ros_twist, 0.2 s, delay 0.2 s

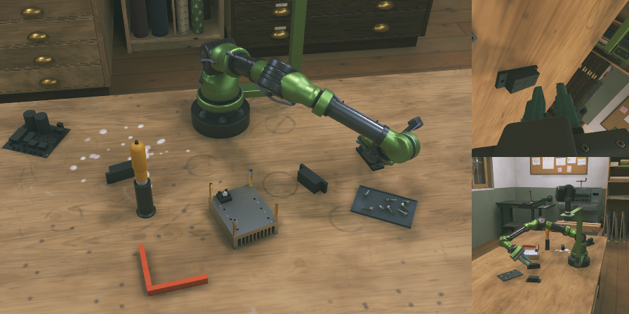R 270 340 103, -80 -4 -60, -43 -67 61, 18. Camera 1372 -139 1070, -74 10 -66, 13 99 0

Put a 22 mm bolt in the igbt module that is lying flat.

twist: {linear: {x: 0.076, y: -0.006, z: -0.016}, angular: {x: 0.64, y: 0.03, z: -0.19}}
gripper: {position: 0.018}
